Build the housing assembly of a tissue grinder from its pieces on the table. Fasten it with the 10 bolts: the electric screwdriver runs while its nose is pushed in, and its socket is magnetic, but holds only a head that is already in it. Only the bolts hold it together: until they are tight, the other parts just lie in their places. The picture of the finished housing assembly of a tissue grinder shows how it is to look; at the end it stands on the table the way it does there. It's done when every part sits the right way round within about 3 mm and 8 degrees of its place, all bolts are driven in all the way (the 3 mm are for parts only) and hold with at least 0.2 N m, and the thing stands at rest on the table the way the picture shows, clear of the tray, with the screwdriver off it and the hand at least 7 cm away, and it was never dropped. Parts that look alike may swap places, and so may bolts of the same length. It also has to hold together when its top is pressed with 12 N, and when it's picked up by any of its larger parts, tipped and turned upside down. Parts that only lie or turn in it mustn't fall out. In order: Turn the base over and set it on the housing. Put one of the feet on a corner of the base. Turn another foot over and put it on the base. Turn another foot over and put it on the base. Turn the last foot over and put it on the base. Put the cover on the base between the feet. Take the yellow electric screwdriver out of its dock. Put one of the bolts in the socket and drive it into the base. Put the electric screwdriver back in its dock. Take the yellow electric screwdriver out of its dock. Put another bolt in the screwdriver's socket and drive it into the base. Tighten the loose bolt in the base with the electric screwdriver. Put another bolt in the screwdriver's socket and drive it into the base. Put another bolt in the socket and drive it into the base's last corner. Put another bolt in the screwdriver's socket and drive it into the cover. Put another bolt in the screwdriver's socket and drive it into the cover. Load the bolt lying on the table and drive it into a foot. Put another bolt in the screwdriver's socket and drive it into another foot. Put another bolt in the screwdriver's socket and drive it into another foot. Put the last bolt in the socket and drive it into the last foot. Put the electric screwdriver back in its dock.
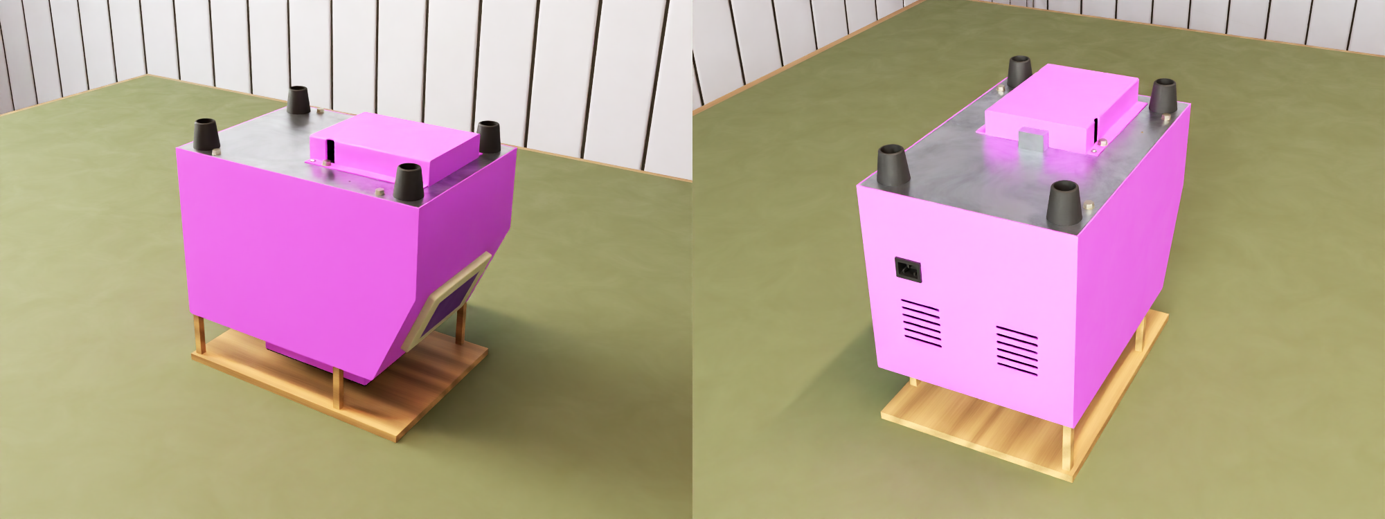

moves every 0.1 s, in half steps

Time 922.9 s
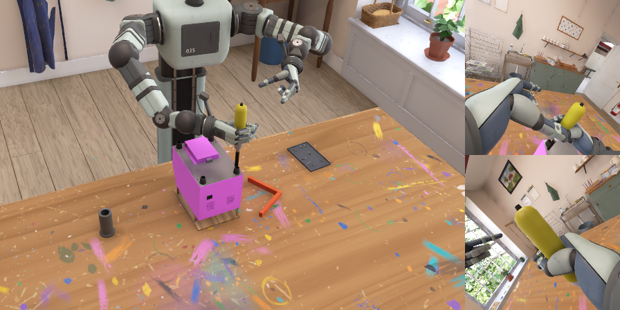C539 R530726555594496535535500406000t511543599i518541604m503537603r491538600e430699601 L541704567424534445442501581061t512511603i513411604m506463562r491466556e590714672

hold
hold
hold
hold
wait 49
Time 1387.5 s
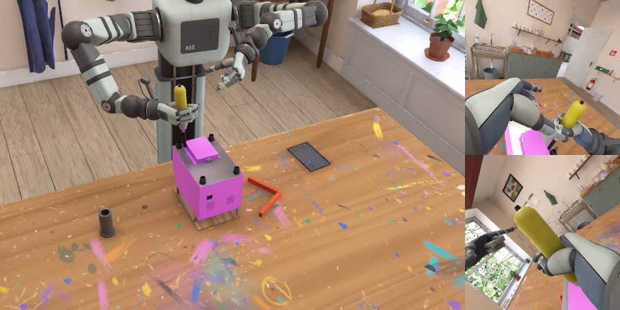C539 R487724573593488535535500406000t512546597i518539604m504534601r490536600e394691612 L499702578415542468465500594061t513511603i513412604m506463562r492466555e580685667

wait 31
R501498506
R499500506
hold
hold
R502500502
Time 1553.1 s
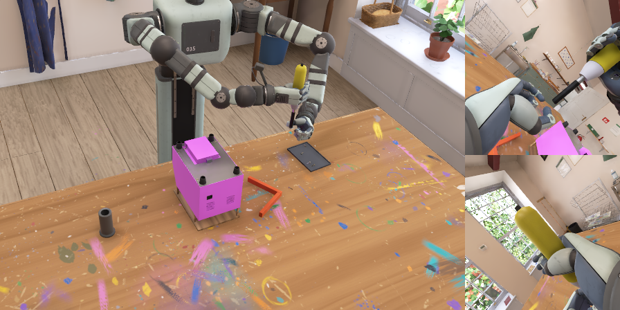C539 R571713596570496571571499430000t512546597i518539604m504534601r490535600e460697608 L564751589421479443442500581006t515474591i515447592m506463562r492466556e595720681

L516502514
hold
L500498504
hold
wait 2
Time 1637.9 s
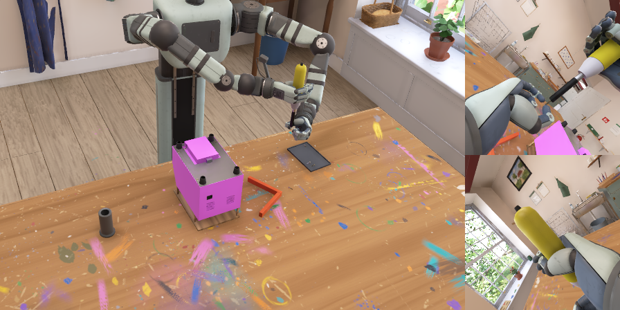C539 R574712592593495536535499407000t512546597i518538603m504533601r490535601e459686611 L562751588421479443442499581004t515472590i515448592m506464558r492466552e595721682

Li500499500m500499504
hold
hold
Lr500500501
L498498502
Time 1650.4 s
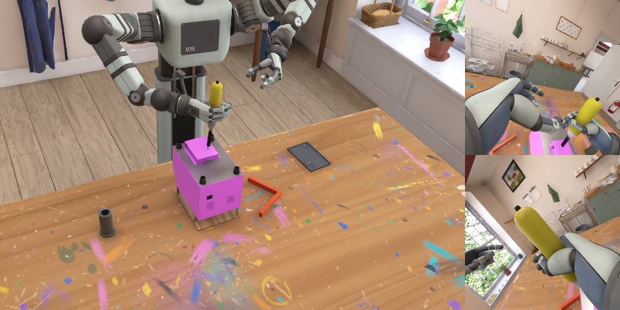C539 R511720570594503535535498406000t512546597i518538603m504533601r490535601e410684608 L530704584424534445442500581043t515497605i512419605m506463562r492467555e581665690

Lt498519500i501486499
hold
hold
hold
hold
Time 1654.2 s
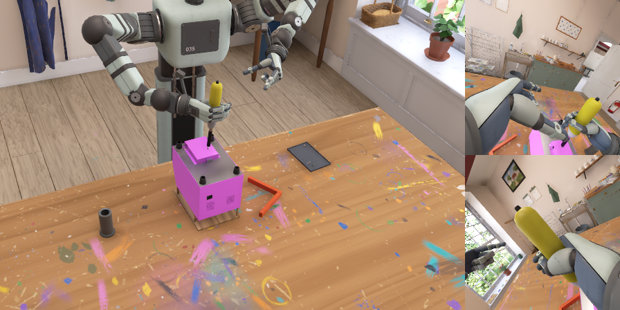C539 R511720570594503535535498406000t512546597i518538603m504533601r490535601e410684608 L530704584424534445442500581061t513510603i513411604m506463562r492467555e581665690

hold
hold
hold
hold
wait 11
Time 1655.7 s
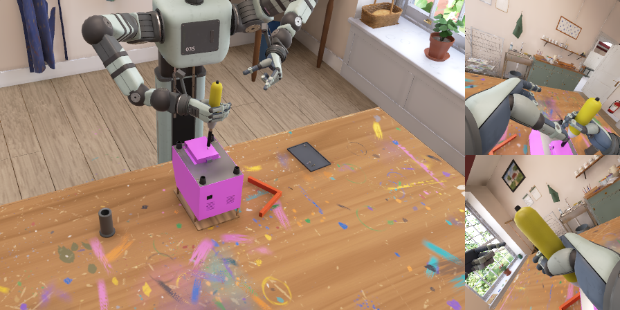C539 R511720570594503535535498406000t512546597i518538603m504533601r490535601e410684608 L530704584424534445442500581061t513510603i513411604m506463562r492467555e581665690

hold
hold
hold
hold
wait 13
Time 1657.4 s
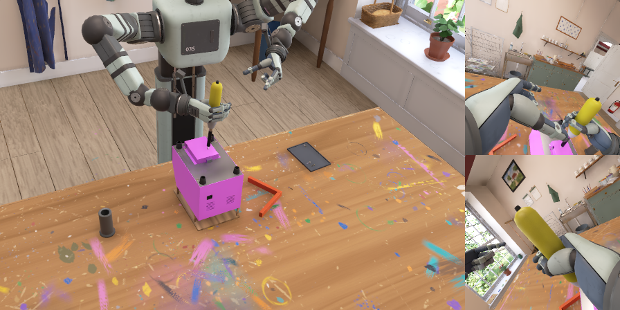C539 R511720570594503535535498406000t512546597i518538603m504533601r490535601e410684608 L530704584424534445442500581061t513510603i513411604m506463562r492467555e581665690

hold
hold
hold
hold
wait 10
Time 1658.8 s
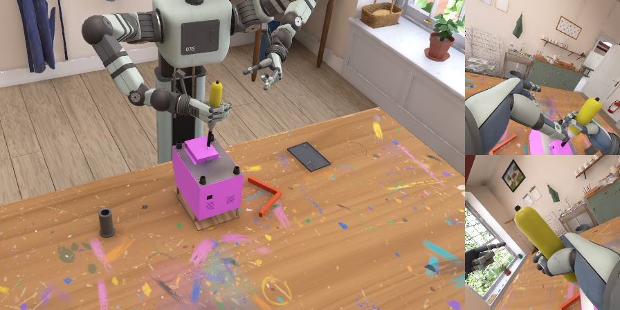C539 R511720570594503535535498406000t512546597i518538603m504533601r490535601e410684608 L530704584424534445442500581061t513510603i513411604m506463562r492467555e581665690

hold
hold
hold
hold
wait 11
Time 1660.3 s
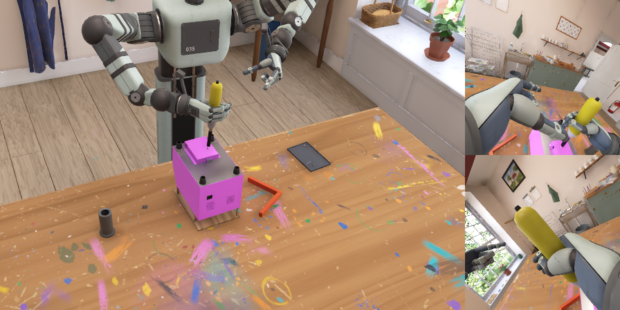C539 R511720570594503535535498406000t512546597i518538603m504533601r490535601e410684608 L530704584424534445442500581061t513510603i513411604m506463562r492467555e581665690

hold
hold
hold
hold
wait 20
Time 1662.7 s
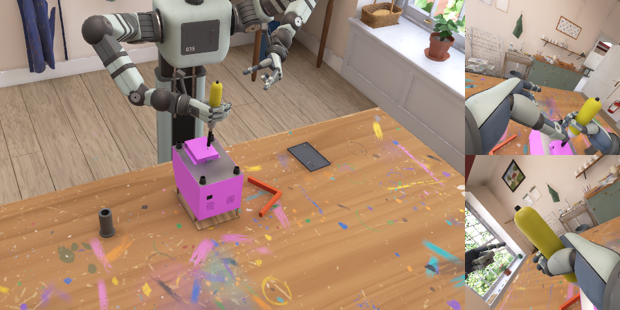C539 R511720570594503535535498406000t512546597i518538603m504533601r490535601e410684608 L530704584424534445442500581061t513510603i513411604m506463562r492467555e581665690

hold
hold
hold
hold
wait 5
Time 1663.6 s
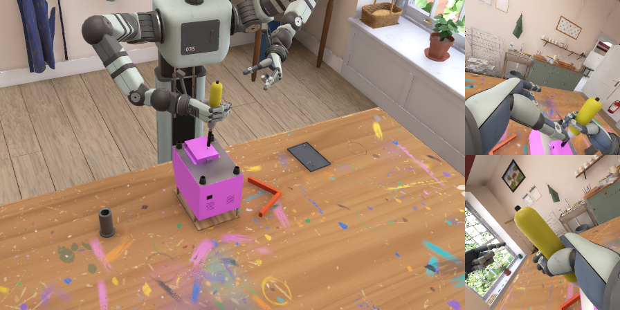C539 R511720570594503535535498406000t512546597i518538603m504533601r490535601e410684608 L530704584424534445442500581061t513510603i513411604m506463562r492467555e581665690

hold
R505498506
R511498507
R519498508
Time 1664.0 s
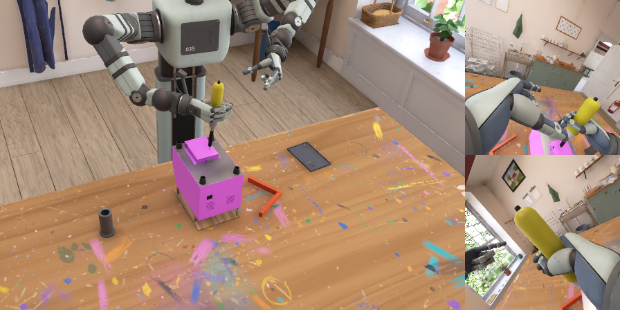C539 R512720570594503535535498406000t512546597i518538603m504533601r490535601e411684608 L530704584424534445442500581061t513510603i513411604m506463562r492467555e581665690

R525498509
R525500509
R523502510
R517508508
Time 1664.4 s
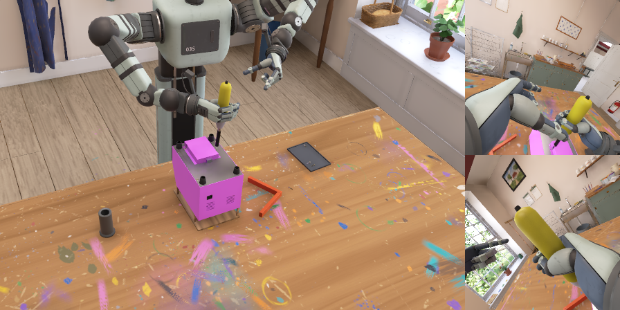C539 R518721572593503535536498407000t512546597i518538603m504533601r490535601e415684607 L530704584424534445442500581061t513510603i513411604m506463562r492467555e581665690

R509514505
R502516504
R498514504
R498508502
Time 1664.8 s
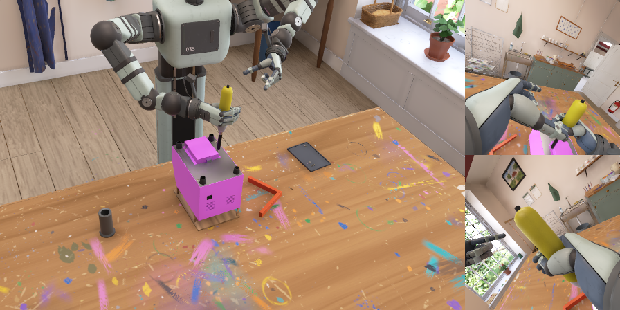C539 R518724572594503535535498406000t512546597i518538603m504533601r490535601e417686605 L530704584424534445442500581061t513510603i513411604m506463562r492467555e581665690

R498504502
hold
R498500504
hold
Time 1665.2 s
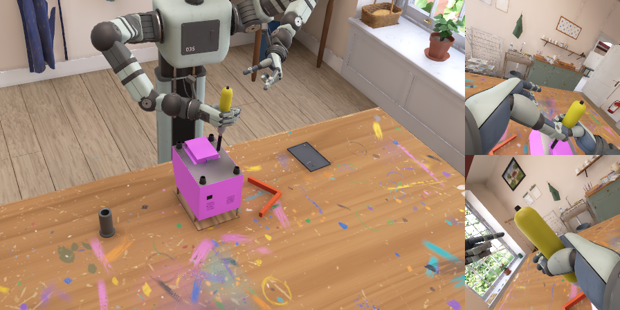C539 R518725572594503535535498406000t512546597i518538603m504533601r490535601e417687605 L530704584424534445442500581061t513510603i513411604m506463562r492467555e581665690

R498498502
hold
hold
hold
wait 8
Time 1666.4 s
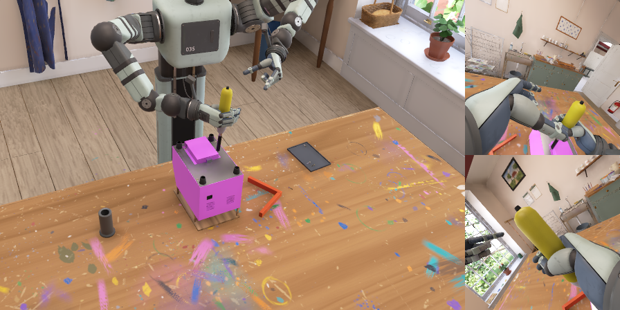C539 R518725572594503535535498406000t512546597i518538603m504533601r490535601e417687605 L530704584424534445442500581061t513510603i513411604m506463562r492467555e581665690

hold
hold
hold
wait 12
R500498502
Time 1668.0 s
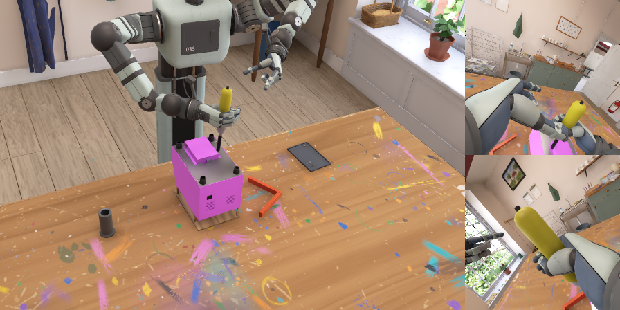C539 R518725572594503535535498406000t512546597i518538603m504533601r490535601e417687605 L530704584424534445442500581061t513510603i513411604m506463562r492467555e581665690

R500500502
R498500502
R498502502
R498502502
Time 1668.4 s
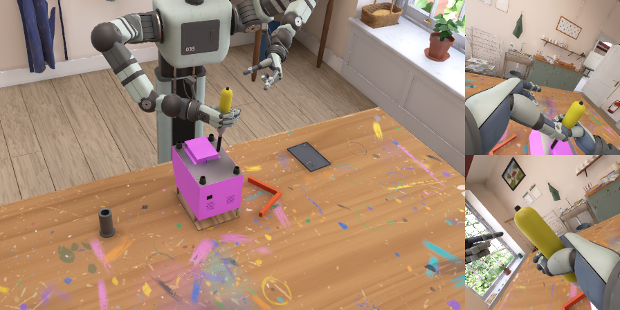C539 R518726572594503535535498406000t512546597i518538603m504533601r490535601e417687605 L530704584424534445442500581061t513510603i513411604m506463562r492467555e581665690

R498502504
hold
hold
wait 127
L498498502t500498501i500507502
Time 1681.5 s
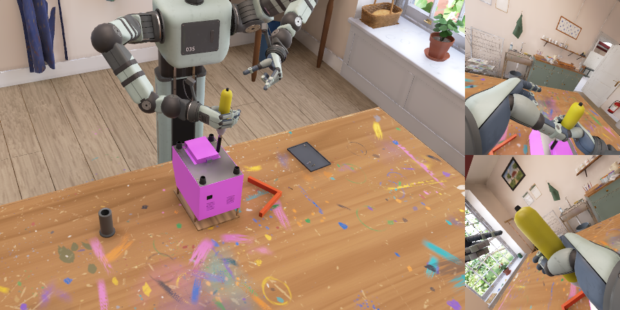C539 R518726572594503535535498406000t512546597i518538603m504533601r490535601e417688605 L530704584424534445442500581060t513510603i513411604m506463562r492467555e581665690

R500498502 L494500501t500494501i500510501
R500500502 L490502497t500491501i500512501
R500504504 L485504492t500489501i500510500
R498506504 L481506490t500491500i500504500
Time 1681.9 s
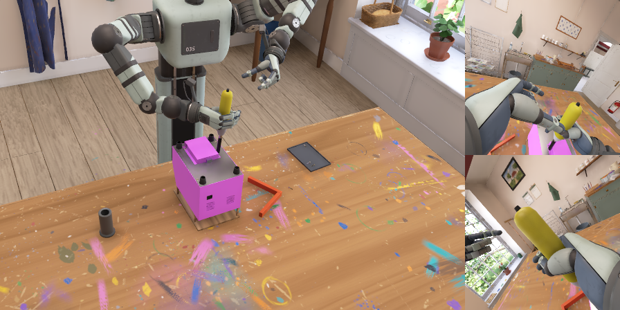C539 R518727572594503535535498406000t512546597i518538603m504533601r490535601e418688604 L528705582424534445442500581042t513499606i513426605m506463562r492467555e580665688

R498506502 L479508490t500494499i500503500
R498504502 L479508488t500500499i500501500
R498506502 L477508488t499500500i500507500r500500499
R498508502 L479508488t500495501i501510500m500500497r500500498
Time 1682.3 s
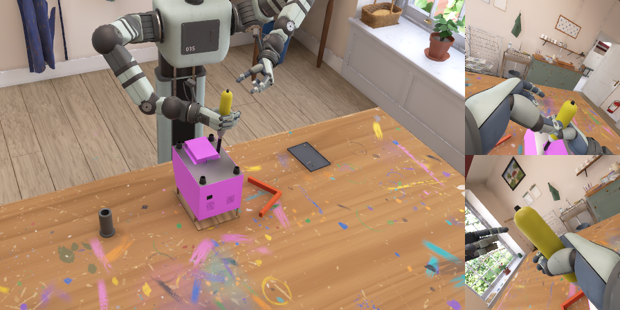C539 R518728572593503535535498406000t512546597i518538603m504533601r490535601e418689604 L523707579423534445442500581037t513497605i513431605m506463562r492467555e577665683

L480510486t500492500i500511499r500500497
L478508486t500498499i500495500m500500501r500500501
L478508486i499491500
L479508488
